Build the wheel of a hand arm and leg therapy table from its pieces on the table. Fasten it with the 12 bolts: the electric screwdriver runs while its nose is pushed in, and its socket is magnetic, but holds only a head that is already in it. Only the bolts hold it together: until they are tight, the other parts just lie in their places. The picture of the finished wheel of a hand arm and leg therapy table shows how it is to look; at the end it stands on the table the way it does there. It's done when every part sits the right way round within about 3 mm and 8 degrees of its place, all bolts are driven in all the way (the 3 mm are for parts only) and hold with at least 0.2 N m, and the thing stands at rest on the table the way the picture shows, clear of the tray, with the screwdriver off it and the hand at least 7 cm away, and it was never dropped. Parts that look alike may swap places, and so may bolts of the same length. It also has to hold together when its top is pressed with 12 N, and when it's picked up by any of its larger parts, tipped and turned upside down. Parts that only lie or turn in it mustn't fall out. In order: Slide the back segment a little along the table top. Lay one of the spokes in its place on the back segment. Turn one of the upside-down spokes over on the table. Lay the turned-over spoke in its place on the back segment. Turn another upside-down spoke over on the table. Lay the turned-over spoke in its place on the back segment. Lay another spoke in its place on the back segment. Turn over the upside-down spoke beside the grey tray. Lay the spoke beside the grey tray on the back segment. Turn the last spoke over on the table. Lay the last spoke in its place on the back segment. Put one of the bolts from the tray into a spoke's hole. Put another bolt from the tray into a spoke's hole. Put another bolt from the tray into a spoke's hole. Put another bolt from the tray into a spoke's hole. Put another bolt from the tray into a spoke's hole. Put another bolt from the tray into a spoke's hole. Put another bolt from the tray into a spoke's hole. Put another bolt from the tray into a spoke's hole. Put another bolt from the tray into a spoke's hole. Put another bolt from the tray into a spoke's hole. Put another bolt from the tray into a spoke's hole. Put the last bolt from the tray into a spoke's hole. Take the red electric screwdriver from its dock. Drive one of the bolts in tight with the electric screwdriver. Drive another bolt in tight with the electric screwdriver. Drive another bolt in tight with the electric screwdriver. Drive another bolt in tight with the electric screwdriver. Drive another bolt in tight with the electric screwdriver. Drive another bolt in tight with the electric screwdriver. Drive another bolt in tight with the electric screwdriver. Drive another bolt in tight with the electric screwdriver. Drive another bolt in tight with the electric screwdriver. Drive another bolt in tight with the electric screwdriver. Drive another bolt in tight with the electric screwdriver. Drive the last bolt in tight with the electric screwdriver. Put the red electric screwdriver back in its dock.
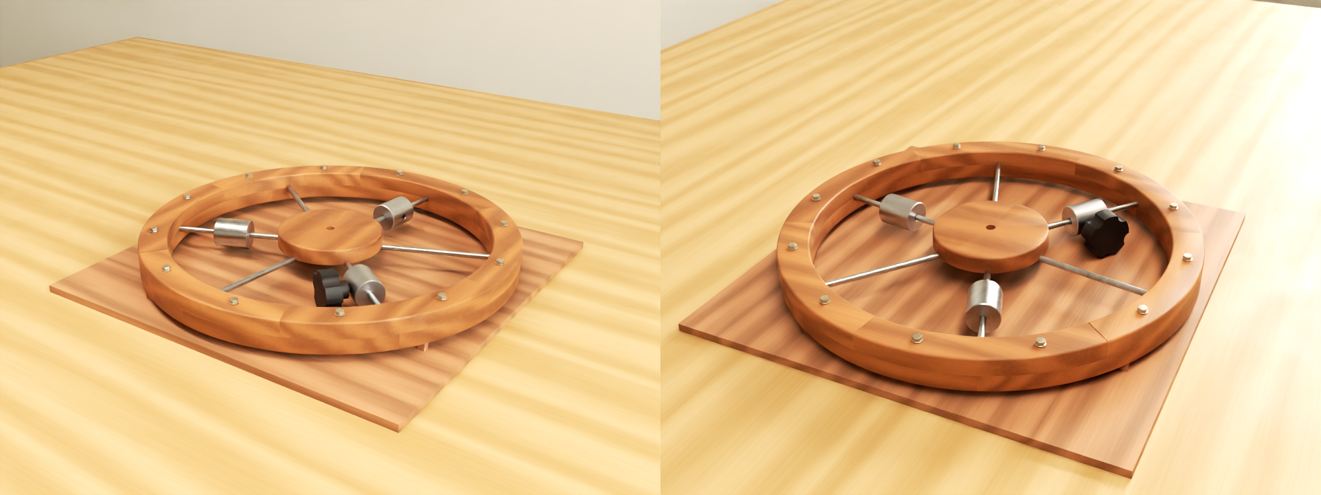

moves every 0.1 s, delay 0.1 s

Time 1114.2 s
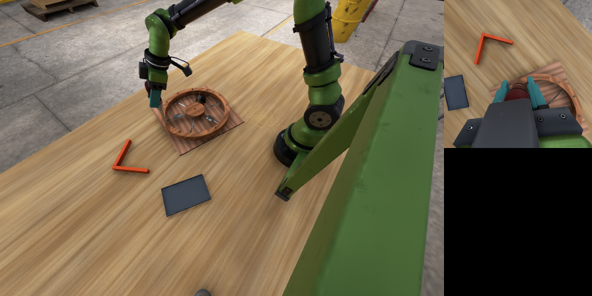C557 R443593355461591487465499594039e537515351

R500509500
hold
hold
R500509500
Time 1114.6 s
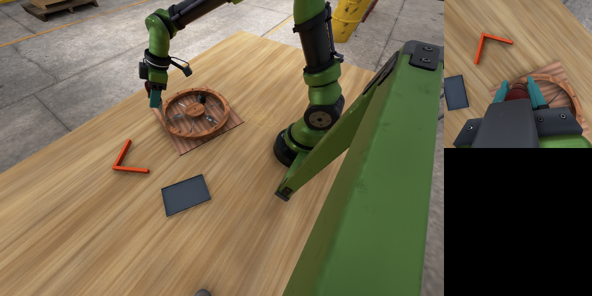C557 R443594355461591487465499594039e537515351

hold
R500509500
hold
R500509500
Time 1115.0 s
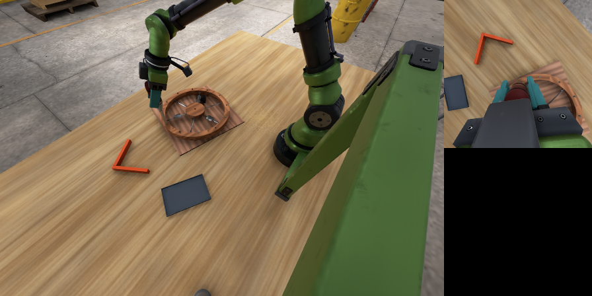C557 R443594355461591487465499594039e537515351

hold
hold
R500509500
hold
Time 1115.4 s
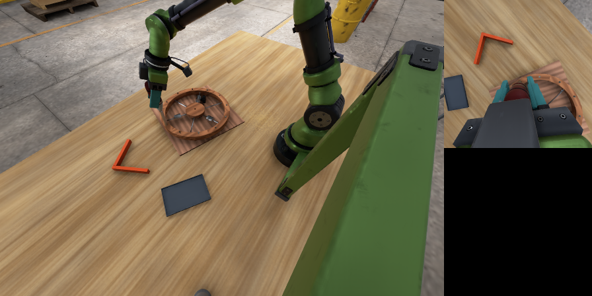C557 R443594355461591487465499594039e537515351

hold
R500509500
hold
hold
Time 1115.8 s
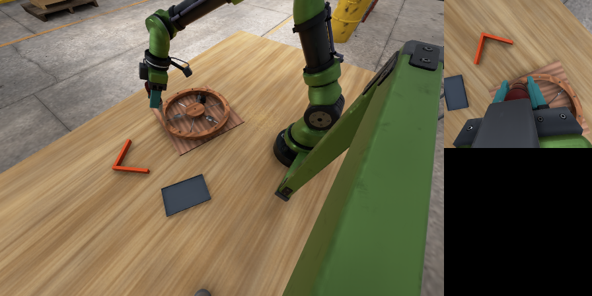C557 R443594355461591487465499594039e537515351

R500509500
hold
hold
R500509500
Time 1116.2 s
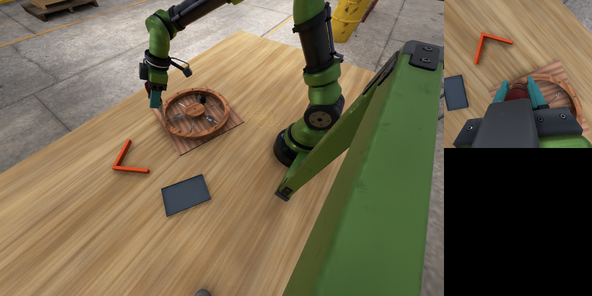C557 R443594355461591487465499594039e537515351

hold
hold
R500509500
hold
